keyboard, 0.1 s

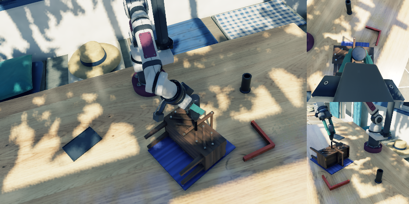R 41 701 583, 43 85 31, 58 0 -81, 32. Camera 947, -11 74 66, 99 14 0

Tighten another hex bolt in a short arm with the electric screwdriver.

> x32
